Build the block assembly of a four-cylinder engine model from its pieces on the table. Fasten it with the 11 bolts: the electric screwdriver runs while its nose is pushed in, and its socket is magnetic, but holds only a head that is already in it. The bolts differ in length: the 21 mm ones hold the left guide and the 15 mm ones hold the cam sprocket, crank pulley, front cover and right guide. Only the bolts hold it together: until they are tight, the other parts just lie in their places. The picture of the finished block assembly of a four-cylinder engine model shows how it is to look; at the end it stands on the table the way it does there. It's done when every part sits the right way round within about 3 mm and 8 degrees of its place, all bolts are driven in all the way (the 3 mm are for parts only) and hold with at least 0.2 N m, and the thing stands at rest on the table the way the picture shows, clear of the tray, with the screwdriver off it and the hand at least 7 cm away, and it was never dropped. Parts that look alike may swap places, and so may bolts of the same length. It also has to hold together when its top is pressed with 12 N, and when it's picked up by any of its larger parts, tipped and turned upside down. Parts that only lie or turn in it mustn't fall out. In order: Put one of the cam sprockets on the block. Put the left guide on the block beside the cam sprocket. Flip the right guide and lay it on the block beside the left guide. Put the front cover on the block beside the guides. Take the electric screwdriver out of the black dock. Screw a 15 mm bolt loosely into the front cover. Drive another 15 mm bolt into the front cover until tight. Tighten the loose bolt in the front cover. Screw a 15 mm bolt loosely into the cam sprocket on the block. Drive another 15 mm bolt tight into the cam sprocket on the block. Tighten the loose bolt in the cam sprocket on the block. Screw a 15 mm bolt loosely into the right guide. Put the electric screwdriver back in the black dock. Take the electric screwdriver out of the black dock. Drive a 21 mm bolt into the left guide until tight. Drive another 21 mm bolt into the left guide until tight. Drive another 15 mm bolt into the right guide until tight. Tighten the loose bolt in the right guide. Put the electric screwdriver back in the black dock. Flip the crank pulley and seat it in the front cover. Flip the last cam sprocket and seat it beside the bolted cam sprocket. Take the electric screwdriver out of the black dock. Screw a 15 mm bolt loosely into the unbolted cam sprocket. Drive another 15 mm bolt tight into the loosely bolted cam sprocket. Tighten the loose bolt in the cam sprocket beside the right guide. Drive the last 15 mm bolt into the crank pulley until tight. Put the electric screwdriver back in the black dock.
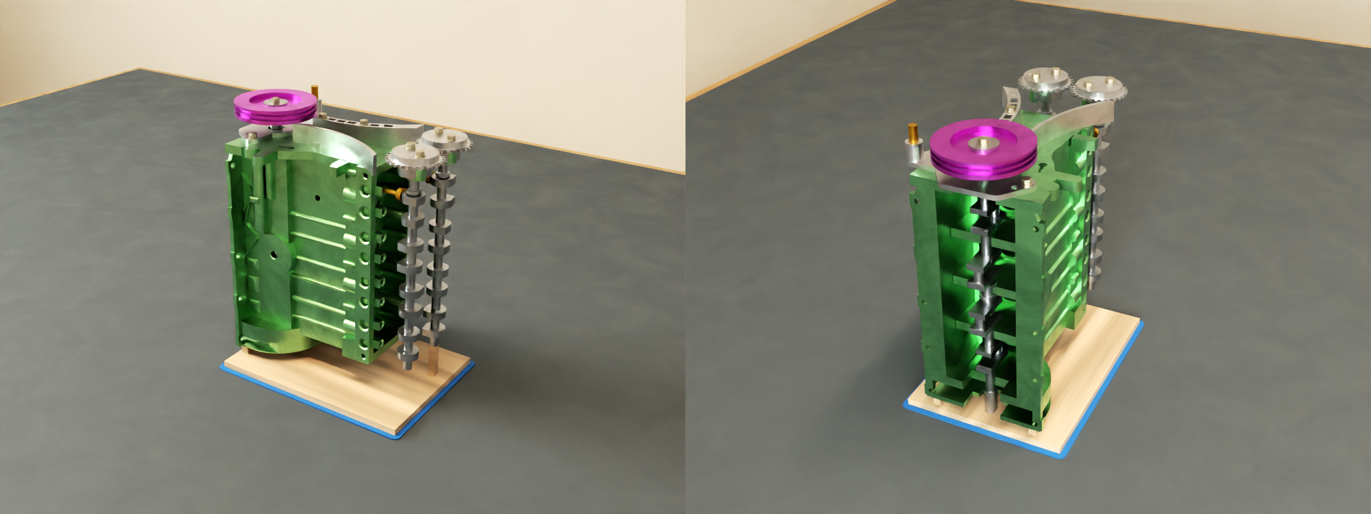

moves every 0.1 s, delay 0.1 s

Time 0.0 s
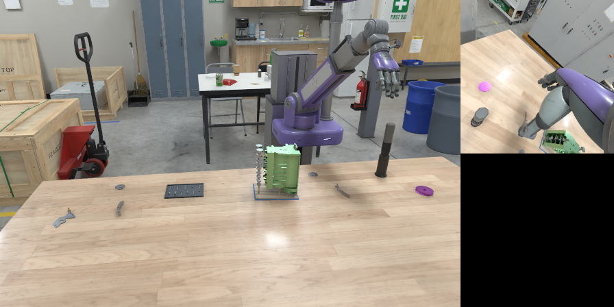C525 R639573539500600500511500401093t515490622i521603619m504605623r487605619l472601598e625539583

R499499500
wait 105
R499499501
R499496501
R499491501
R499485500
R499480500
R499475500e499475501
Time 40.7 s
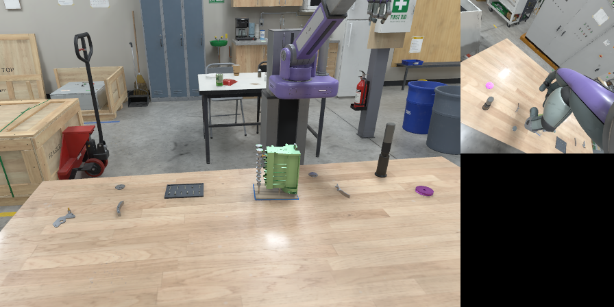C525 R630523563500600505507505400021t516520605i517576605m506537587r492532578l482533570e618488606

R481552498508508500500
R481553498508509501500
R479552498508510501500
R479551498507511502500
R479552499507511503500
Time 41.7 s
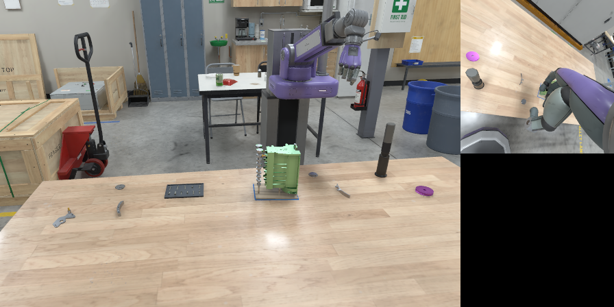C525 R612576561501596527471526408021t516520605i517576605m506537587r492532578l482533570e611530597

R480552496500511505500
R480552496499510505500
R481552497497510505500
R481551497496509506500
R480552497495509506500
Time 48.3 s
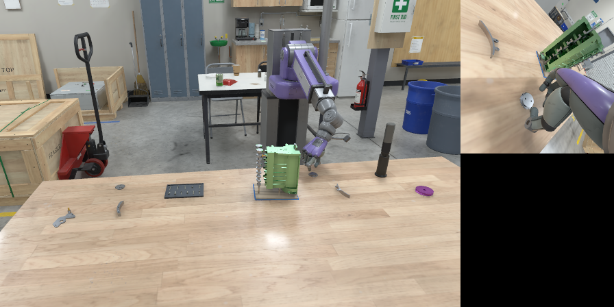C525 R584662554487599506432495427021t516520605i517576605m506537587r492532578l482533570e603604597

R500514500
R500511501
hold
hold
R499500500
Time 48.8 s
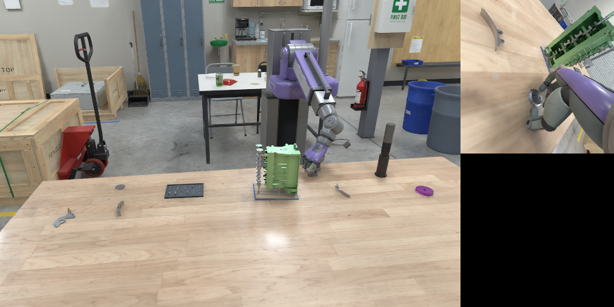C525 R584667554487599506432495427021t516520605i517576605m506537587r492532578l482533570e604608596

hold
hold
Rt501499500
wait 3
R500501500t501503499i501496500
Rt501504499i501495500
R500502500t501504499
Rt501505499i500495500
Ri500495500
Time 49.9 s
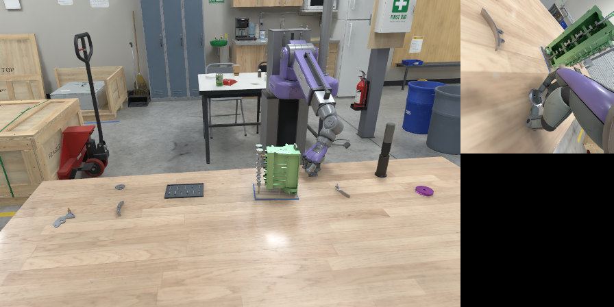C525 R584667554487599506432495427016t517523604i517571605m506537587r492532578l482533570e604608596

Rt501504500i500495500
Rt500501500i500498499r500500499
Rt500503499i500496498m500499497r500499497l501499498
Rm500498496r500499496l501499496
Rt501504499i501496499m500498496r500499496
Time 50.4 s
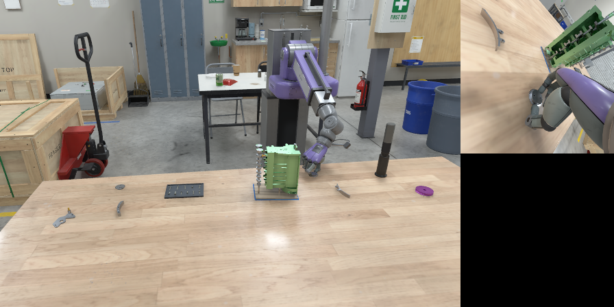C525 R584667554487599506432495427012t517525604i517569604m506536585r492531576l482532568e604608596

Rm500498496r500499496l501499496
Rm501498496r500499496l501499496
Rm501499496r500499496
R499502500t500503499m500499496r500499496l501500498
Rr500500496
Rm500500498
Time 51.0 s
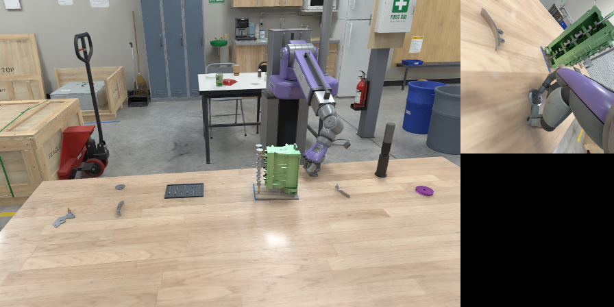C525 R584667554487599505432495427011t517525604i518569605m507533577r492530569l483531562e604608596

R499501500
R499499500m500500499
R499497500
R499495500
R499494500t500503499i501494498m500500499r500500497l501500500
R500494500t500505498i501493497m500500497r500500496l501500498
R500495500i501492497m500500496l501500497
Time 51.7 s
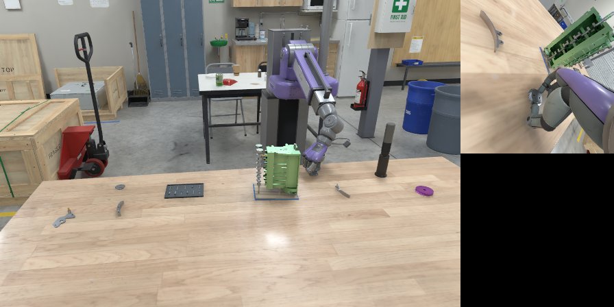C525 R584666554487599506432495427011t517525604i518569605m507533576r492530569l483531561e604607596

R500495501m500500496r499500496
R499496501r499500496l500500498
Rm500500498
hold
hold
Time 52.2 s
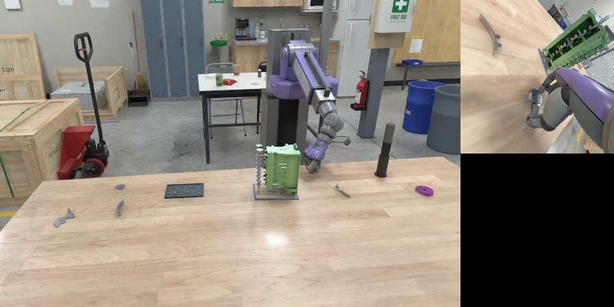C525 R584664554487599506432495427010t517525604i518569605m507533570r492529564l483531557e604605596

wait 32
Rt499505499
hold
hold
Rt500505498
hold
hold
hold
hold
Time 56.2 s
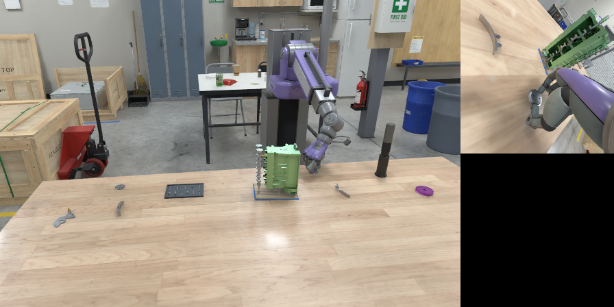C525 R584664554487599506432495427011t517525605i518569605m507533570r492529564l483531557e604605596

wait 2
R499494500500500501500
R497487500
R491479499500499504500
R483474498501498509500
R477471497502497512500
R474468496502497513500
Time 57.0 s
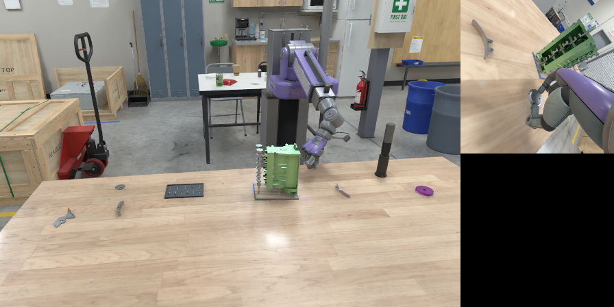C525 R579655553478597506434490426011t517525605i518569605m507533570r492529564l483531557e602599596

R473465496502498513500
R473465496502499513500
R474464497502499512500
R475464498502499511500
R475464497503500509500
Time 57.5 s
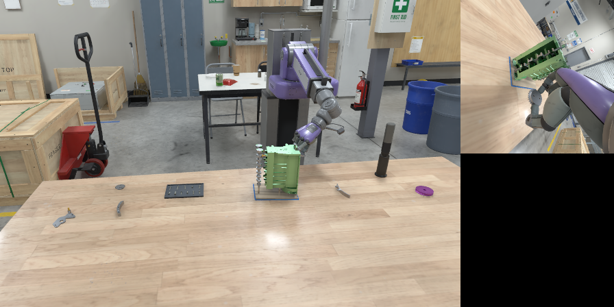C525 R565638551459591509440480423011t517525605i518569605m507533570r492529564l483531557e598589594

R474464495503502507500
R472464494504503504500
R470465494504504502500
R468467492504506498500
R465472488504508494500
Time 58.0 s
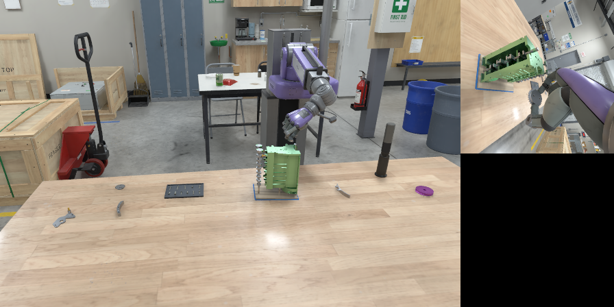C525 R552620549453586517438481424011t517525605i518569605m507533570r492529564l483531557e589575587

R464477481503509491500
R466483474501508489500
R467487469498507488500t501506498
R468490466495505488500
R469492466493503490500
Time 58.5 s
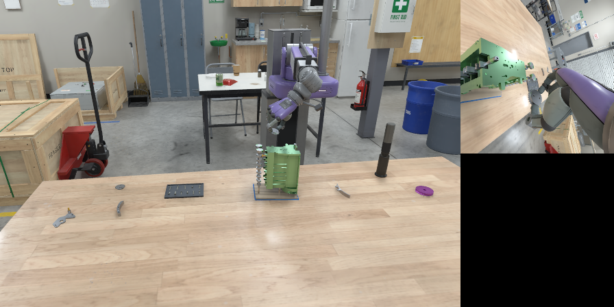C525 R537611539469592524427493432011t517525605i518569605m507533570r492529564l483531557e574565573

R472492466491502491500
R476492468490501492500
R479490471490501494500
R484495479491500496500
R490504488494500498500t500506498
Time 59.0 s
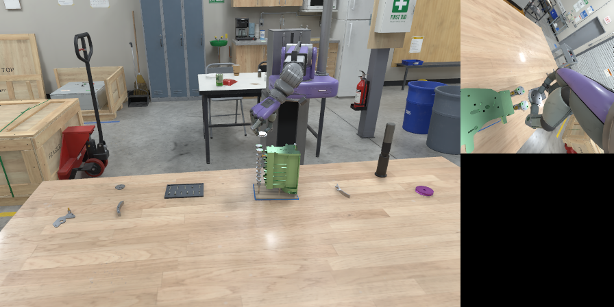C525 R523607521486598511423496436011t517525605i518569605m507533570r492529564l483531557e555559560

R495508496
R498505499
hold
hold
hold
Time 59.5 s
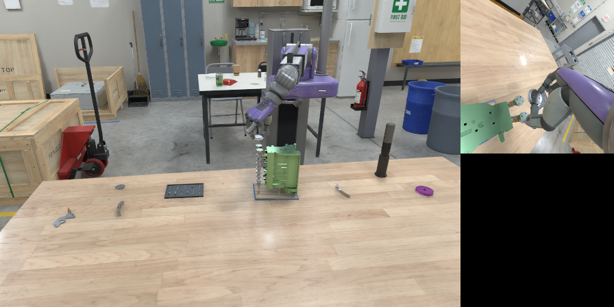C525 R521610518487599507423495436011t517525605i518569605m507533570r492529564l483531557e554561559

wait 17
R501501501
R503507499500499500500
R505513498
R504516498500498499500
R503515499
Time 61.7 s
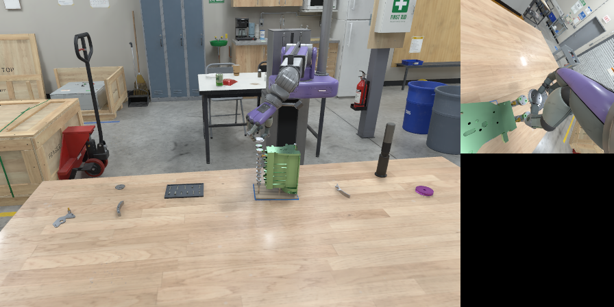C525 R523614517487599508424495435011t517525605i518569605m507533570r492529564l483531557e554565559

R501512499t499506497
R500508500
hold
R500500501
R500499501
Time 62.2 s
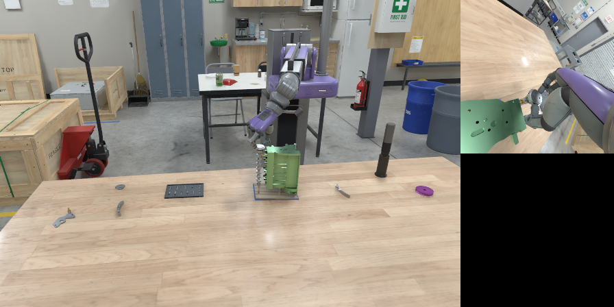C525 R523618517487599507425495435010t517525604i518569605m507533570r492529564l483531557e554568559

hold
hold
Rt500505498
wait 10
R501500501
R503501501499501500500
R503502500
R502501500500501500500
R500501501
R499500501
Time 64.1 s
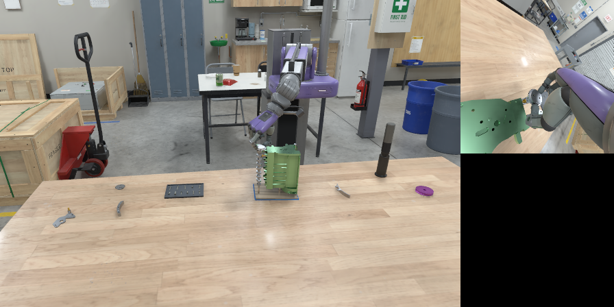C525 R524619517487599507424495435010t517525604i518569605m507533570r492529564l483531557e555569558

hold
R499499501
R499500501
hold
R499501500
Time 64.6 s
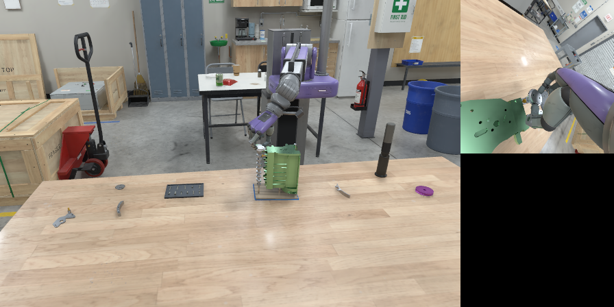C525 R524620517488599507424495435010t517525604i518569605m507533570r492529564l483531557e555569558

R498500500
R500499501
hold
hold
hold
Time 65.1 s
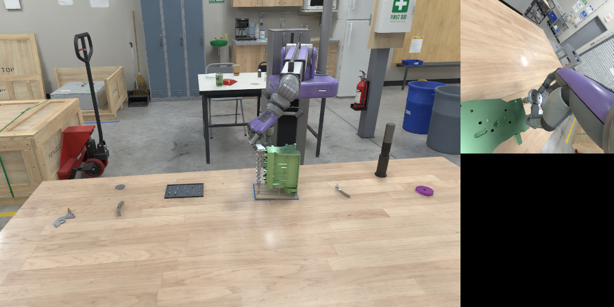C525 R524620517487599507424495435010t517525604i518569605m507533570r492529564l483531557e555569558

hold
hold
hold
hold
hold
R499499501
hold
R498500501
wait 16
Rt501505498i501493497r500500499
Rt500502499i500497499
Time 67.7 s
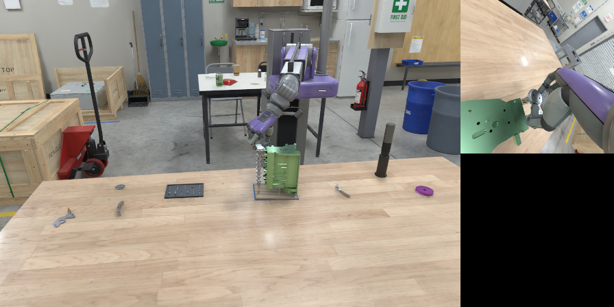C525 R523620517487599507424495435010t517525604i517569605m507533570r492529564l483531557e555570558

Rt499500500i500501500r499500500
Rt499499500r499500500
Ri500501500r500501500
Rt500498500i500502500r500500499
Rt500497500i500503500r500500499
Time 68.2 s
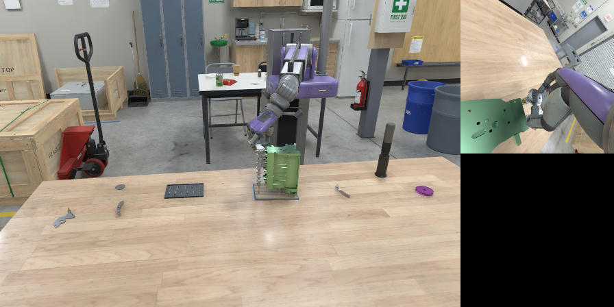C525 R523620517487599507424495436012t516524604i517570605m507533570r492529565l483531557e554570558

Rt500496501i500505500
hold
Rt500499501m500500501r500500501l500500501
Ri499500500m500501508r500501505l500500502
Rt500501500m500502509r500501506l500500509
Rm500502509l500500506
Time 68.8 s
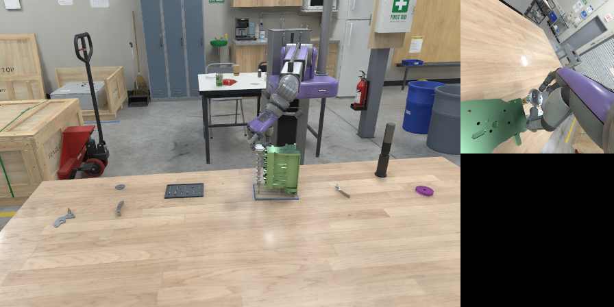C525 R523620517488599507424495435018t516521605i517575605m507533575r492530567l482531558e554570558

Rm500502508r500500503l500501509
Rm500502507r499501503
Rr499501503l500502506
Rr499501503l500501502
Rr500500502l501501502
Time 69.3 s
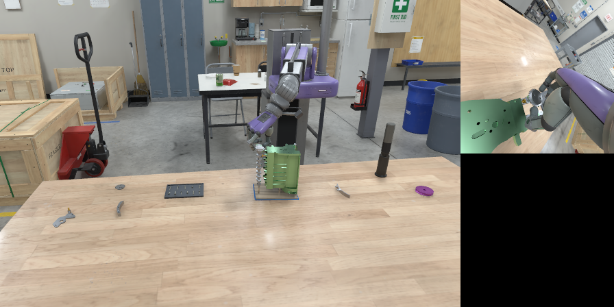C525 R523620517488599507424495435019t516521605i517574605m507536586r491531576l481532569e554570558

Rr500500502l501501502
R500495501
R501490501r500500501
R501485501
R500481500
R499480501
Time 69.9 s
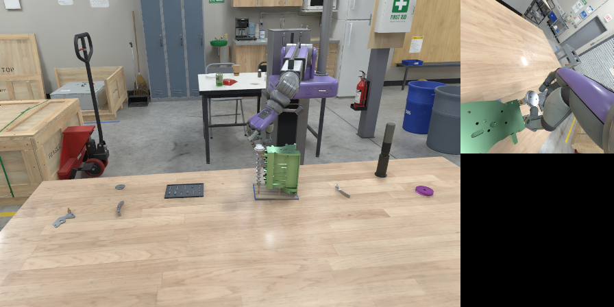C525 R523615517488599507424495436019t516521605i517574605m507536586r491531578l482532570e555565558

R499481502
R500487502
hold
R500498501
hold
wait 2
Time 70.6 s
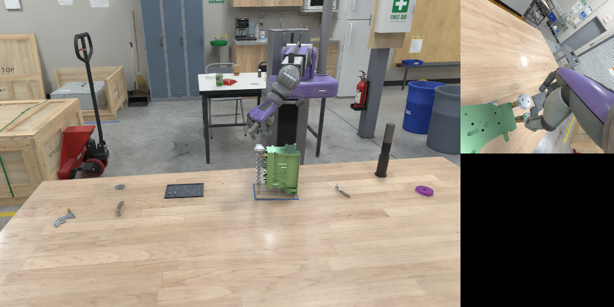C525 R523610517487599507424495435019t516522605i517574605m507536586r491531578l482532570e555561559

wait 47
B502496500
B506488500
B511478500
R498501499500500500500 B515470499
B519462499
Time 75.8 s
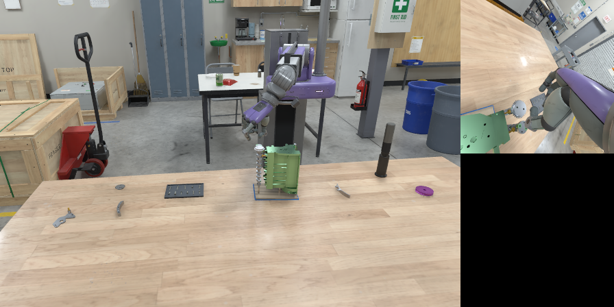C525 R517610513487599507424495436019t516522605i517574605m507536586r491531578l482532570e550561555

B523454500
B527448500
B528445499
B529441499
B529441499
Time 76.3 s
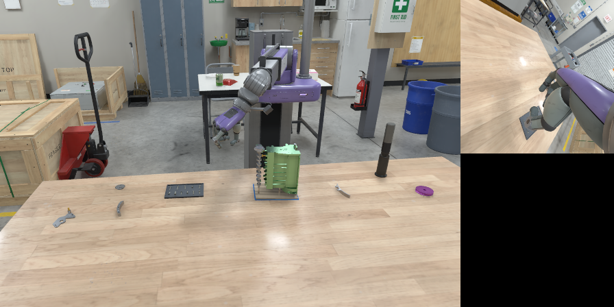C525 R488610495487599507424495436019t516522605i517574605m507536586r491531578l482532570e519561536

B529442499
B528445499
B526450499
B523455499
B518463499
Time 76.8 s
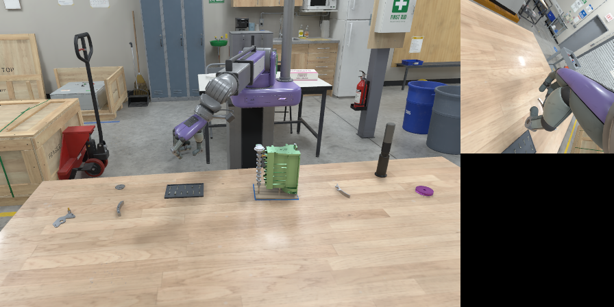C525 R460610477487599507423495436019t516522605i517574605m507536586r491531578l482532570e492561519

B514472500
B510481500
B505490500
hold
R501498502
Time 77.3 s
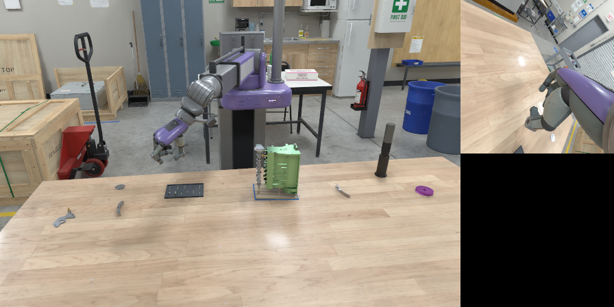C525 R451610472487599507423495436019t516522605i517574605m507536586r491531578l482532570e483561513

hold
hold
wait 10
Ri500500501
Rt501497504i499505506
Rt502488512i498515513
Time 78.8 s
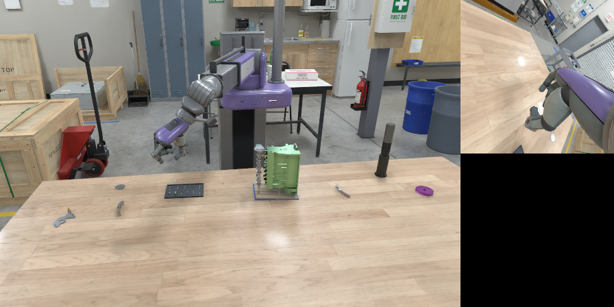C525 R451610472487599507423495436020t517521606i516576607m507536586r491531578l482532570e483561513

Rt501478515i499524512
Rt498474511i500522506
Rt499481505
Rt498490501
Rt499496500
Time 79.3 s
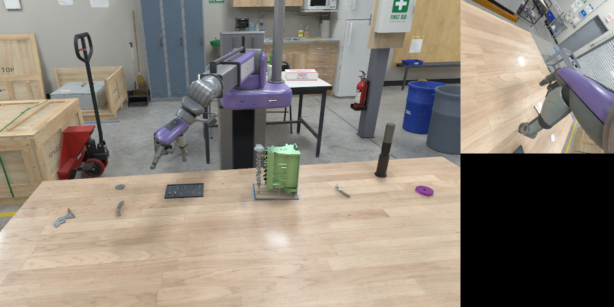C525 R451610472487599507423495436062t517492622i515602619m507537586r491531578l482532570e483561513

Ri500501500
Rt499499500
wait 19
R498501502500499500500t500502500i500498501
R489507504501494501500t500505500i500496501
R480515507501489502500t500505500i500496501
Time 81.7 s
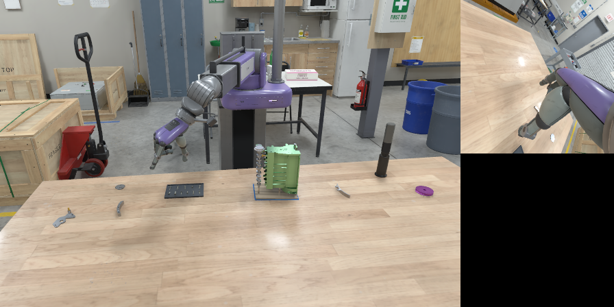C525 R450611472486599507425495434062t515492622i515601619m507537586r491531578l482532570e482562514

R472522510502486503500t500505500i500497501
R469525512502483504500t500505500i500499500
R467526513502483504500t500505500
R466525513502483504500t500505500i500497501
R468524512502484504500t500505500i500496501
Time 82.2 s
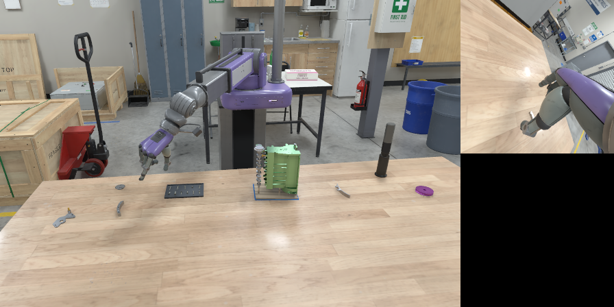C525 R436622477479598507444494417053t515499622i515599620m507537586r491531578l482532570e470571521

R470523510501484503500t500504500i500496501
R473522510501485503500t500504500i500496501
R474521510502486503500t500503500
R475520510502487503500t500503500i500497501
R476519509501488503500i500496501
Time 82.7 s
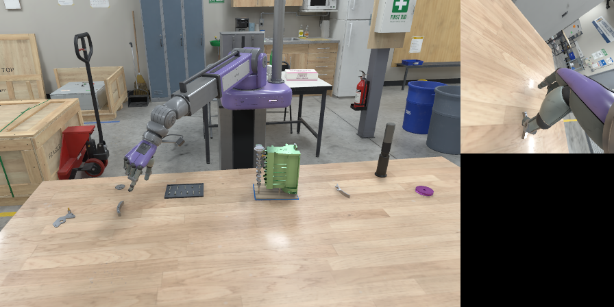C525 R422634482472596504468495406045t515505622i515593622m507537586r491531578l482532570e454581529

R477519510501488503500t500502500i500495501
R477519510501488502500t500502500i500495501
R477518510502488502500t500502500i500495501
R478517509502488503500t500502500i500495500
R478517509502488503500i500494500
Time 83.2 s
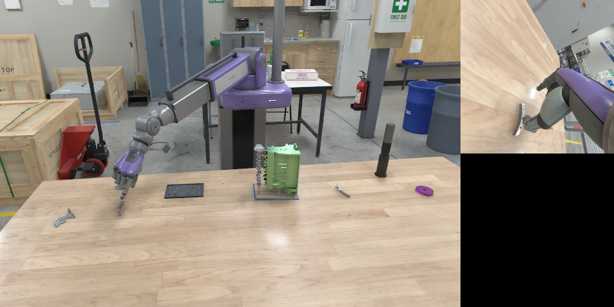C525 R409644486467595500488496401038t515508622i516585623m507537586r491531578l482532570e441590534

R478517508501489502500t500502500i500495500
R478518508501489502500t500502500i500493500
R478517508501488503500t500503500i500493500
R481515508502489503500t500503500
R484513507501492502500t500504500i500496500
